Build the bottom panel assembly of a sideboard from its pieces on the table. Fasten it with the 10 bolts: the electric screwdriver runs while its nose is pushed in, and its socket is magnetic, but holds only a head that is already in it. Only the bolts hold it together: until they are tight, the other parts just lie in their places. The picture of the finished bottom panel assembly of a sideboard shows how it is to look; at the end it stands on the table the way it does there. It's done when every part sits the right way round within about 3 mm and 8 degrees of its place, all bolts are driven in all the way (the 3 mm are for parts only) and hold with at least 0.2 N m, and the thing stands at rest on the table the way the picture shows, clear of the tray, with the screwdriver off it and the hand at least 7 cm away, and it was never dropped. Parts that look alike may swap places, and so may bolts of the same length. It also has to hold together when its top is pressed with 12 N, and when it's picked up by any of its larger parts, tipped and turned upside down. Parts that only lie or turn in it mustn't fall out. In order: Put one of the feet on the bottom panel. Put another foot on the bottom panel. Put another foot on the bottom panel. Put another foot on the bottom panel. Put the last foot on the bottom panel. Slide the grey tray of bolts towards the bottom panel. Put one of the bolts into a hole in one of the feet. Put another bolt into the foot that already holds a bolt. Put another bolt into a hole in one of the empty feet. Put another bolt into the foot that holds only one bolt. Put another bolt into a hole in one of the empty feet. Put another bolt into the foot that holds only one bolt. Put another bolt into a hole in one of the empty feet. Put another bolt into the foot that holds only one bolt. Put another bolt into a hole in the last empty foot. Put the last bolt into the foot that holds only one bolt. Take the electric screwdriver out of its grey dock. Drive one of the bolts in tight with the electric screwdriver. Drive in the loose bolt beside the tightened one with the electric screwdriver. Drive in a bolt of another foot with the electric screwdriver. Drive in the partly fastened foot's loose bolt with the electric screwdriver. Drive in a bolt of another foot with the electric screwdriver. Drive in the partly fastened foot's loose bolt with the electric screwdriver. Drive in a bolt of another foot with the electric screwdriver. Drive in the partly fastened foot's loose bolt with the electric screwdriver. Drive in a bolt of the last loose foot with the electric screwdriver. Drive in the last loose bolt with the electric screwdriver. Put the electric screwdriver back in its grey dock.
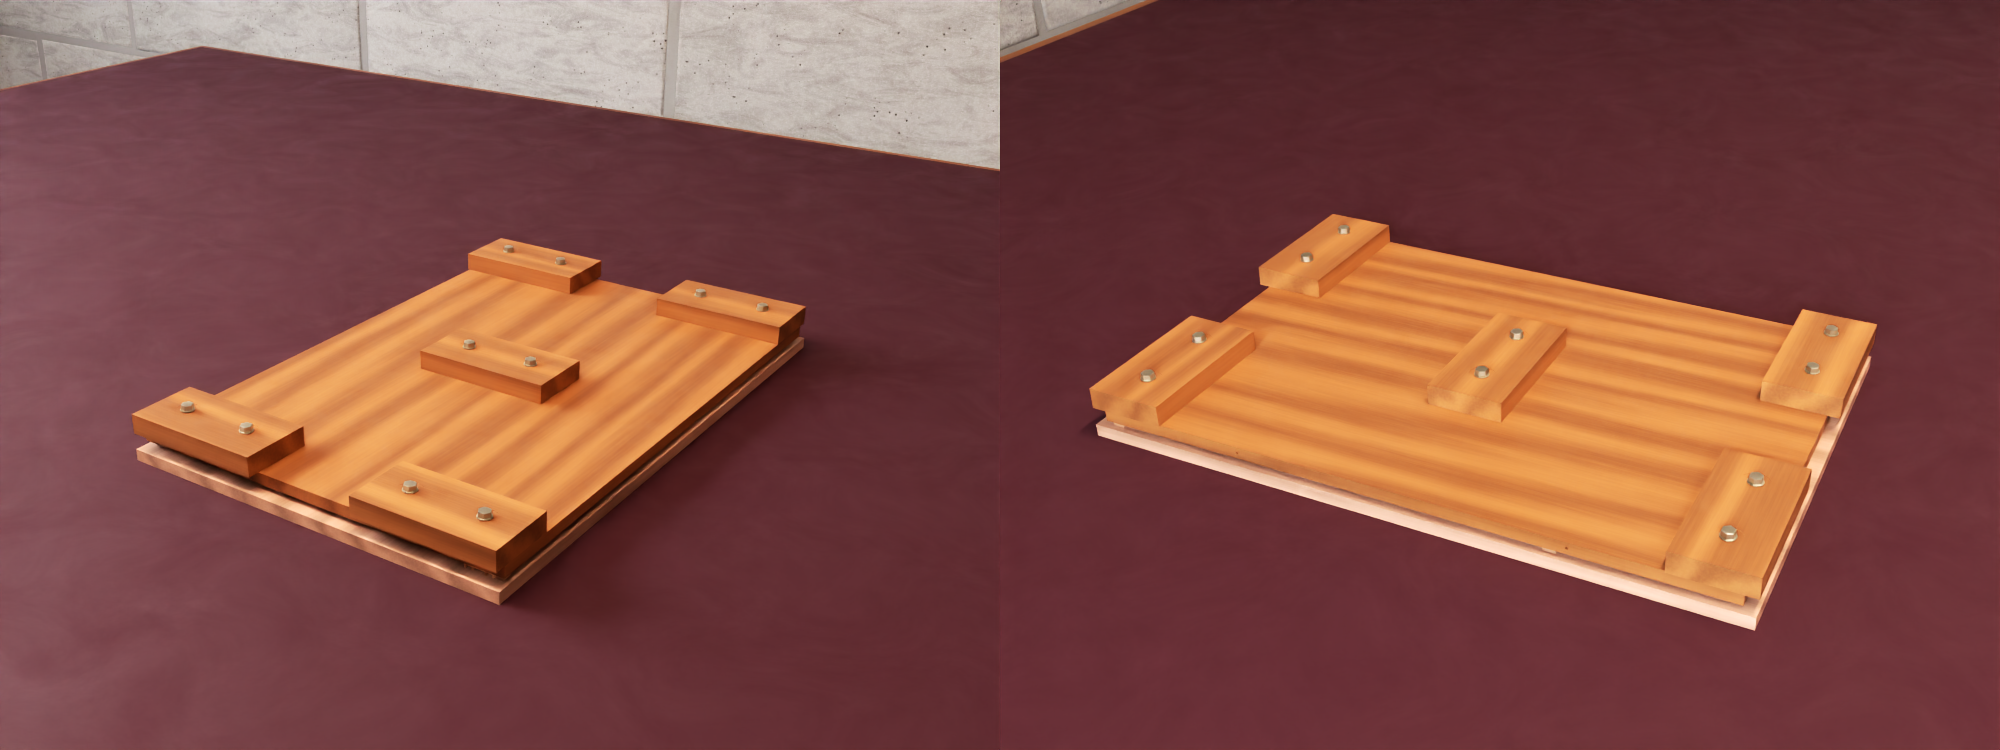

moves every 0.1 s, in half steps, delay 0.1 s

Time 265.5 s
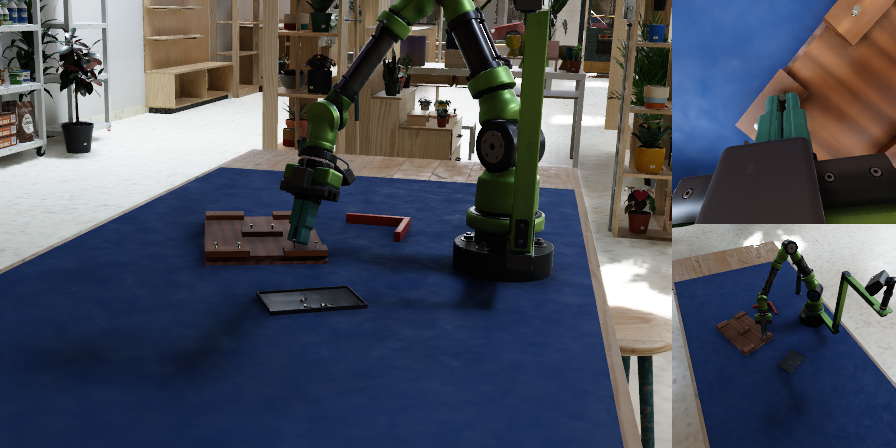C514 R486603634480592467415500553006e547490657

hold
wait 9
R500500500500500500515
R500500500500500500512
hold
hold
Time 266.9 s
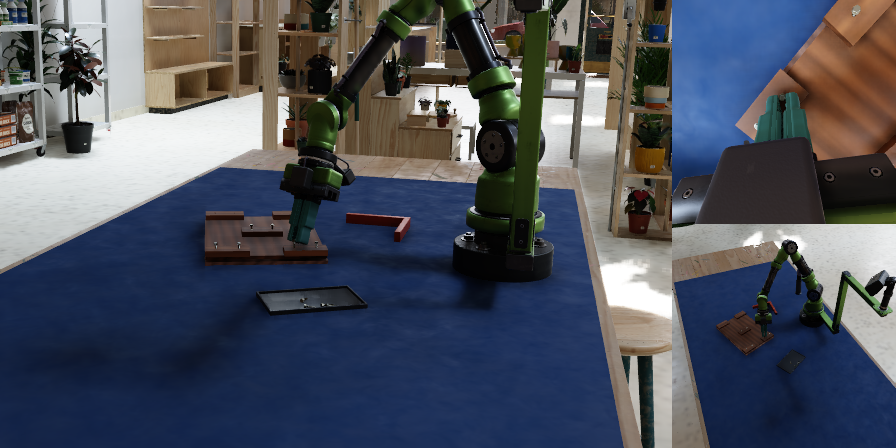C514 R486603634480592467415500553010e548490657

hold
hold
hold
hold
hold
hold
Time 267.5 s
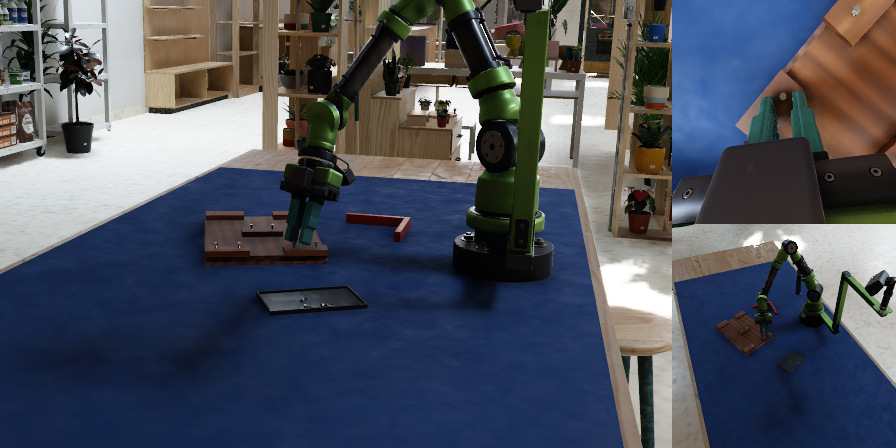C514 R486603634480592467415500553018e548490657

hold
hold
hold
hold
hold
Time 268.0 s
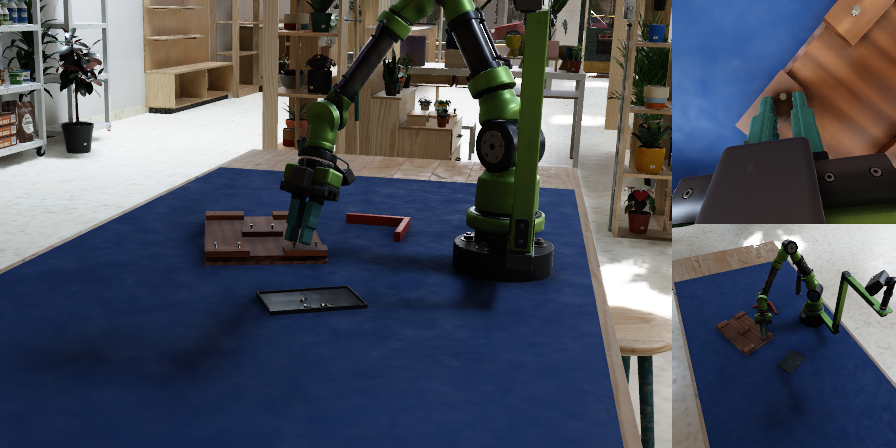C514 R486603634480592467415500553018e548490657

hold
hold
hold
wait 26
R500498500
R500484500
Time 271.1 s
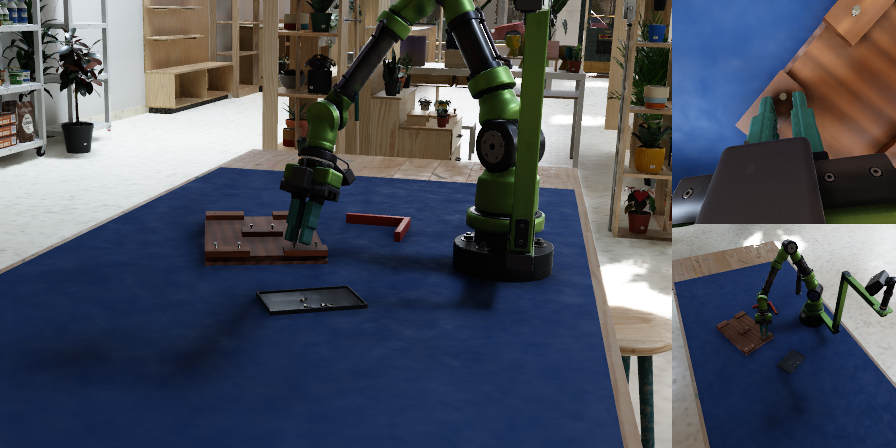C514 R486603634480592467415500553018e548490657

R496464498502500499522
R484460477511498492500e503482456
R471464449526494484500
R466472431534492478500e457498433
R464478422537492476500
